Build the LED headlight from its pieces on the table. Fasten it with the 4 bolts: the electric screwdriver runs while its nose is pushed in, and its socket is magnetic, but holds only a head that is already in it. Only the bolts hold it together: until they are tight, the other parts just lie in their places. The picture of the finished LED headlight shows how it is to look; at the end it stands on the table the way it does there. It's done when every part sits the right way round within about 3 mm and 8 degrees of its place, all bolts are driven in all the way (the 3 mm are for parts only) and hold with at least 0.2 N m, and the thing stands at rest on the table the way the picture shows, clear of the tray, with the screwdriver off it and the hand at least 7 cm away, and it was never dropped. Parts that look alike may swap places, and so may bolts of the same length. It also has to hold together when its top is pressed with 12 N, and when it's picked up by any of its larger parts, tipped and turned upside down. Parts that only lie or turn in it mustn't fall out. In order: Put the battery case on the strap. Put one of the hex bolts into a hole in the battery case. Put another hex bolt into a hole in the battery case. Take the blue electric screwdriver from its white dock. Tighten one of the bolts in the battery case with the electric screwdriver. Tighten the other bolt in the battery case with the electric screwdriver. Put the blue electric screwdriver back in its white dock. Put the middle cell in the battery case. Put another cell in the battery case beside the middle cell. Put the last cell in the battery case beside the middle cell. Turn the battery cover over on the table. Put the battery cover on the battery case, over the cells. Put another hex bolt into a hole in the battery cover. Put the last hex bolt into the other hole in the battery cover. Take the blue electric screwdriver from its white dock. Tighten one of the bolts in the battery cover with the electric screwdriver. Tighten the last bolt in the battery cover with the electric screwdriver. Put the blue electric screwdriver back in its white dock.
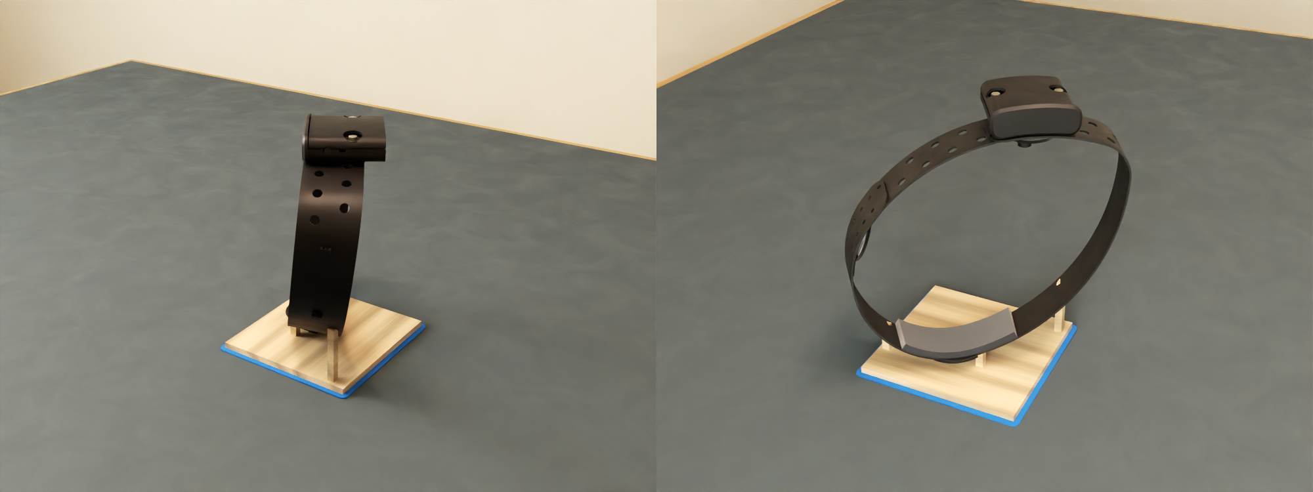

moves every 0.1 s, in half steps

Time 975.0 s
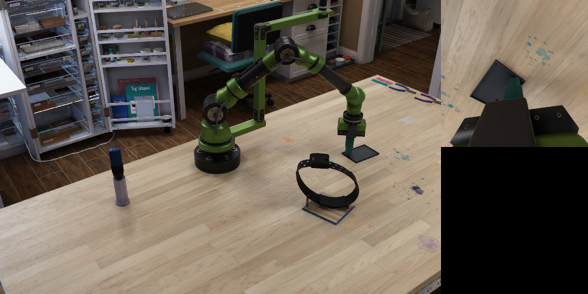C531 R610746643500600500402500518000e547643637

hold
R500506500
hold
R500500500
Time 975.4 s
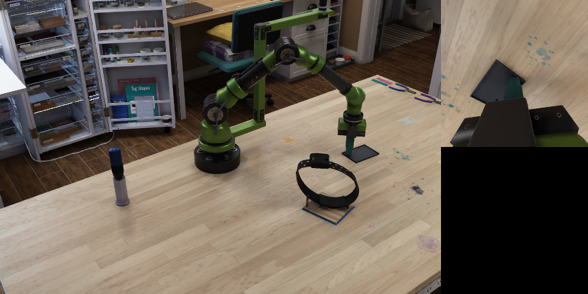C531 R610746643500600500402500518000e547643637

hold
hold
hold
hold
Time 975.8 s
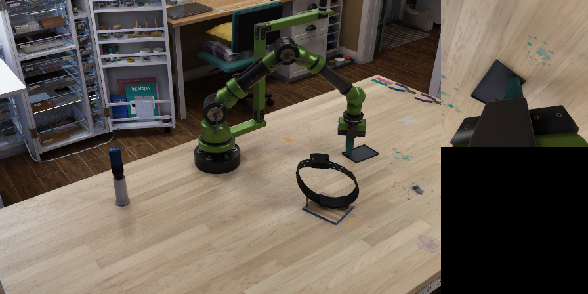C531 R610746643499600500402499518000e547643637

hold
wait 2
R503500501
R504502503
R507502505
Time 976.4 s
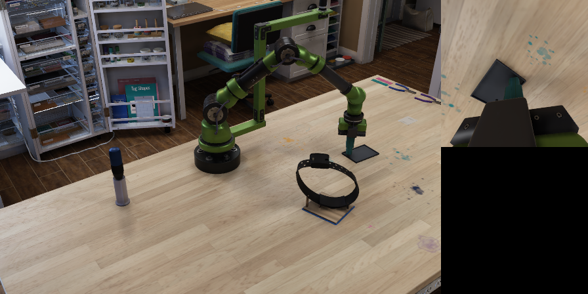C531 R610745643500600500402500518000e547643637

R510502506
R510502506e506508490
R508502507
R508502507
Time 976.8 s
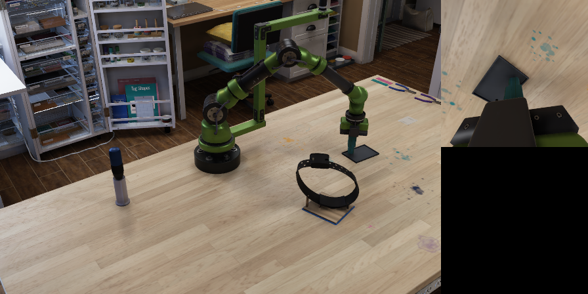C531 R612745645499600500402499518000e548644636

R509500509
R509498505
R506494499500500500514
R502488495500500500511
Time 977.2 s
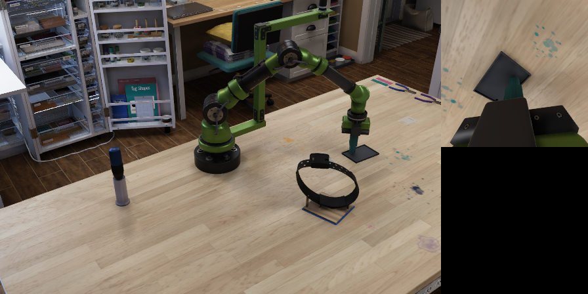C531 R614745646499600500402499518000e549645637

R500484491
R498482487
R498482486
R497488490
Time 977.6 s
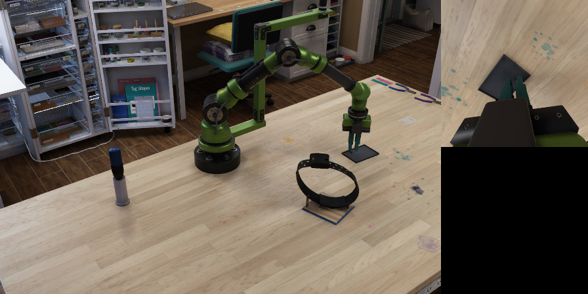C531 R614741643499600500402499518011e548643635

hold
hold
hold
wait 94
R500502500500494500500
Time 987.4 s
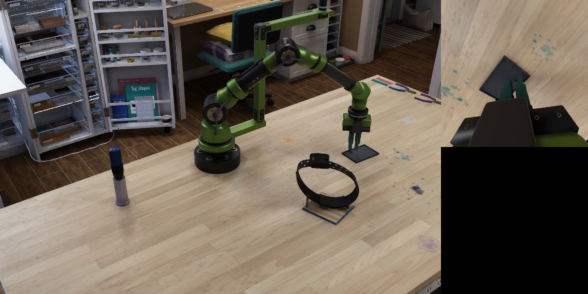C531 R613741643499600500402499518011e547643635

R500504500502488499500
R500506500500480500500
R500506500500472500500
R500506500500468500500
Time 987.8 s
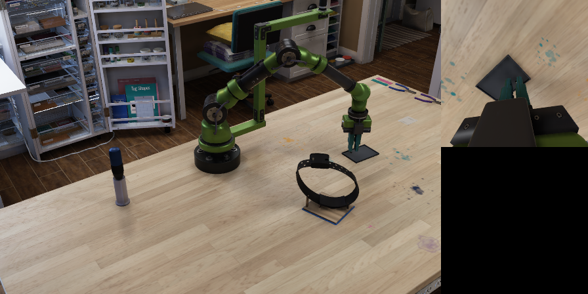C531 R614742643500600500400500500011e548644634

R501506497500466500500
R501506497500472500500
R500504500500478500500
R500502500500486500500
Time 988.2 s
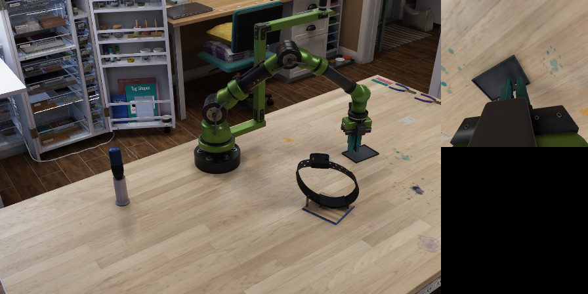C531 R614743642500600500402500480011e548644633

R500502500
hold
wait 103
R500502500
R500504500500502500500
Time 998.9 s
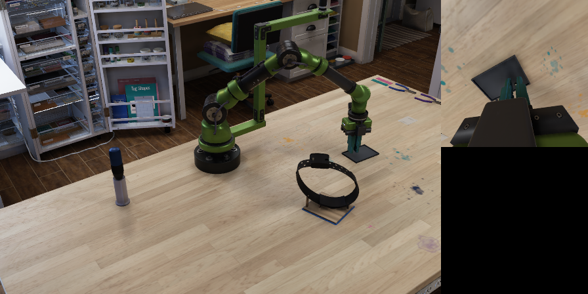C531 R614743642500600500402500479011e548645632

R500506500500504500500
R497508499500504500500
R497510499500504500500
R500510500
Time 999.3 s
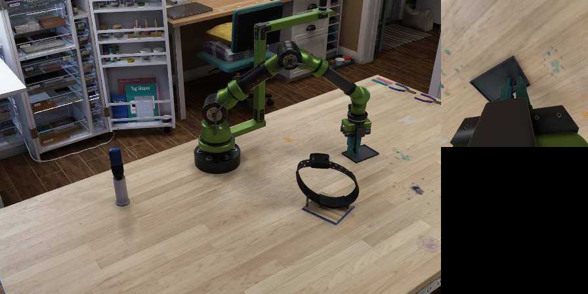C531 R613745642500600500402500482011e549645633

R500508500500502500500
R500506500
R498506501500502500500
R500506500
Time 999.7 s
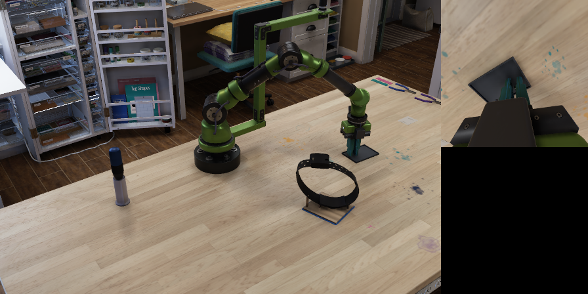C531 R613747642500600500401500484011e549646633

R500504500
R500502500
R500502500
R500504500
hold
R500500500
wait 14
R500500500500500500489
hold
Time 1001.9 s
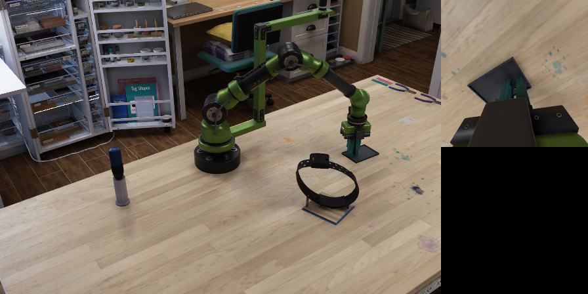C531 R613747642500600500401500484010e550646633

hold
hold
hold
R500494500
R500484500
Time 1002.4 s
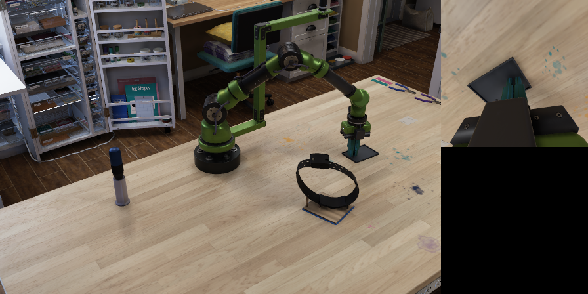C531 R613747642500600500401500484006e549646633

R500478500
R500480500
R500486500
hold
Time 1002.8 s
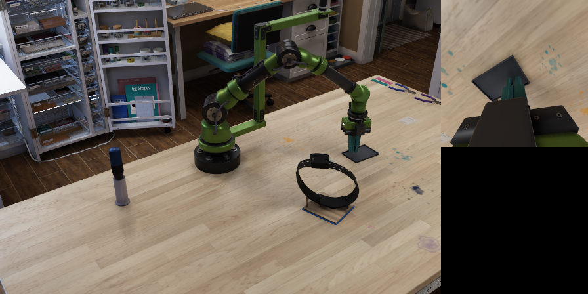C531 R613743642500600500401500484006e548644633

hold
hold
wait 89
R498496496500498500500
R491484486504492503500
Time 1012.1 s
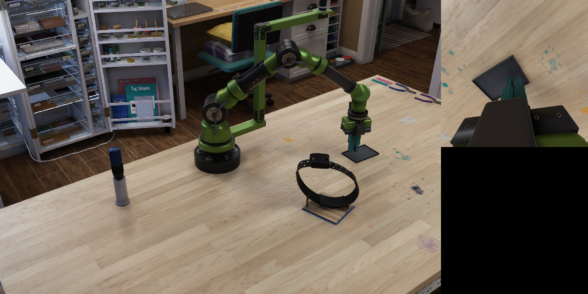C531 R613742642500600500401500483006e548644633

R483472475505484506500
R476460463508476507500
R468450456511470508500
R464440448512464507500
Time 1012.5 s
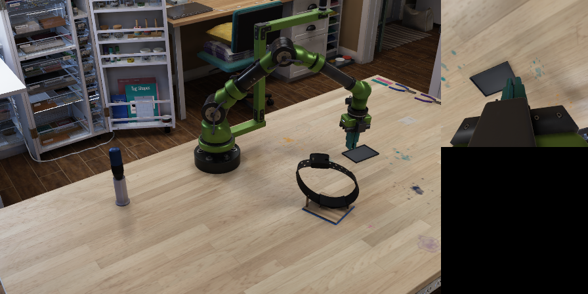C531 R608734635495600506406497467006e543639626

R464434444513458505500
R466430439512456503500
R468428438513454498500
R470430437514452491500
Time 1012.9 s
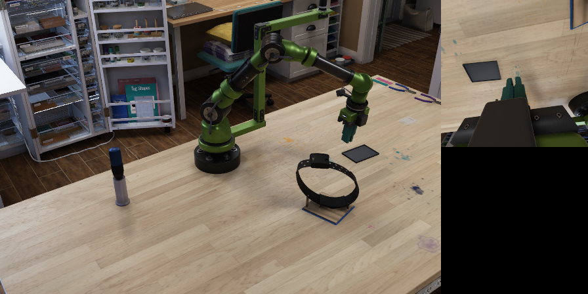C531 R601719622491599513422501438006e533633618

R471436434514450487500
R473438435513448481500
R476440436512448474500
R478444440511452468500
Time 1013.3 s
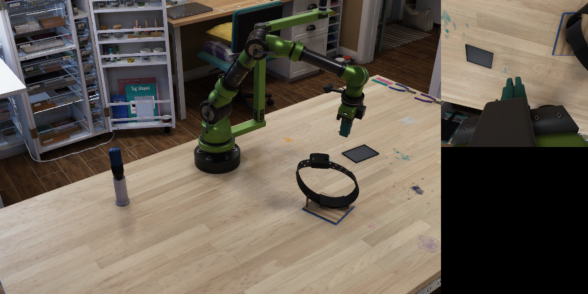C531 R595705608499598521452518414006e522628613

R479448443513454463500
R481452447513456458500
R484458448512460456500
R486464449512462452500
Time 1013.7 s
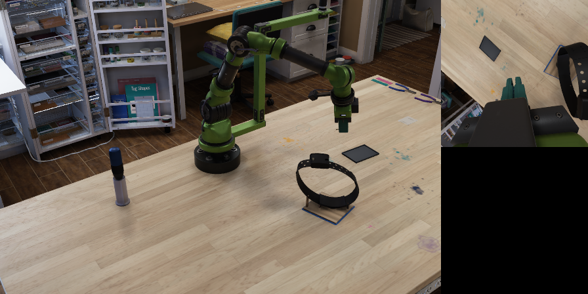C531 R590694596521592533490536407006e510624609

R487468451514464451500
R486472451513466449500
R484474452513468449500
R482480453514470447500
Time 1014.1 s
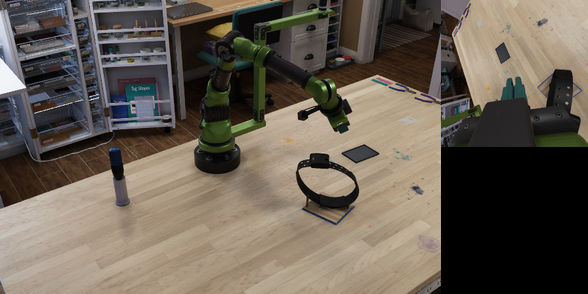C531 R587687585543575550528541413006e502626601

R480484454514472447500
R476488454514472447500
R473492453512472446500e461560419
R470498452510472446500
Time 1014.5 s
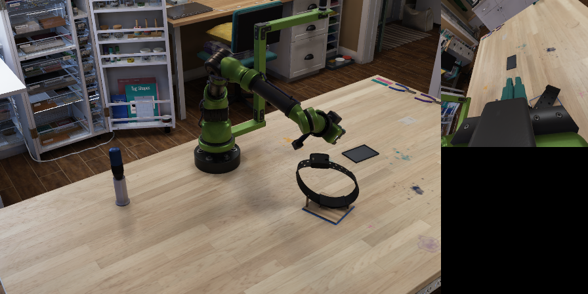C531 R582684575556549567561531427006e493636586

R468504451509472449500
R466510457507474454500
R467516463504476462500
R472516469501482471500
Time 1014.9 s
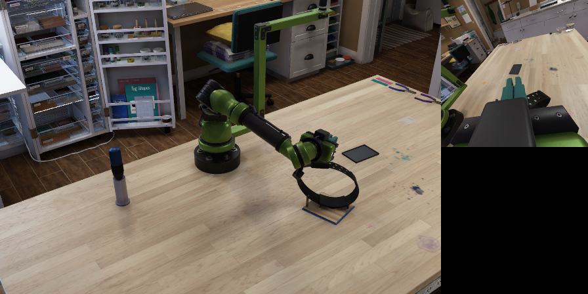C531 R575686565554526580581510442006e489653571

R481514478499488480500
R491508491500494491500
hold
hold
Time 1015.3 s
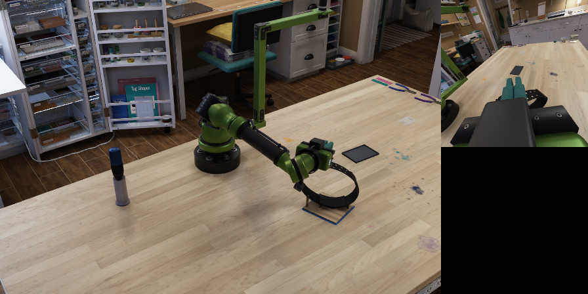C531 R572688562552520583585502447006e488659568

hold
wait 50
R500506500
R502514499
R501520497
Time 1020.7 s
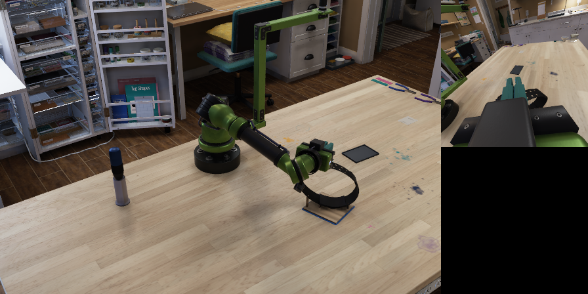C531 R572689562552520583584502447006e488660567

R501522497498500501500
R502520499
R500518500
R500512500
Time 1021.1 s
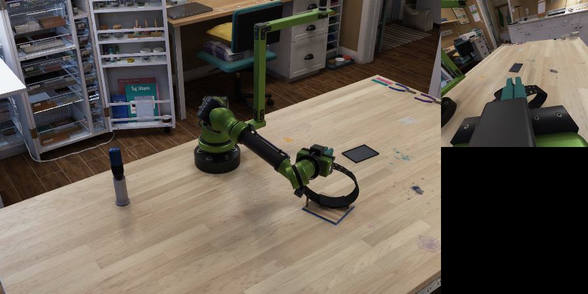C531 R572694562552521583585502447006e489661566

R500506500
hold
hold
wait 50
R501500502496500500500
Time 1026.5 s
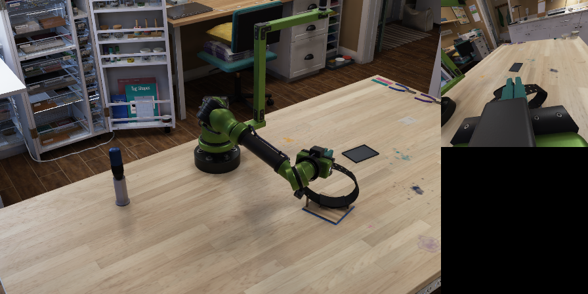C531 R572695562552521583584502447006e489662566

hold
hold
hold
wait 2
Re496508495
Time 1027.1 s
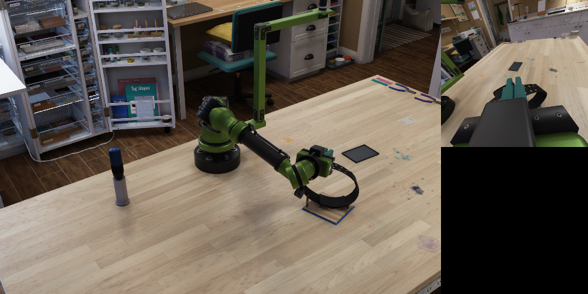C531 R573695562552523582585501447006e489661567

hold
R500502500
hold
R500504500
